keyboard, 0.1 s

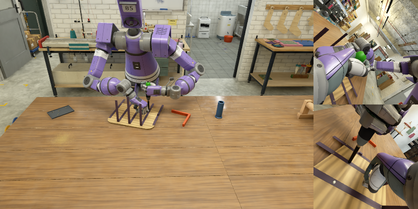R -84 759 1168, 0 100 0, 97 0 -25, 0, tips 18 40 106, 20 50 107, 7 45 64, -10 43 56. L -85 599 1283, -71 -1 71, 70 5 71, 0, tips 35 -64 102, 20 -39 67, 6 -38 66, -9 -35 60. Base. Camera 1547, 1 50 86, 100 -2 0

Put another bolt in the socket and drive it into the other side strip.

-
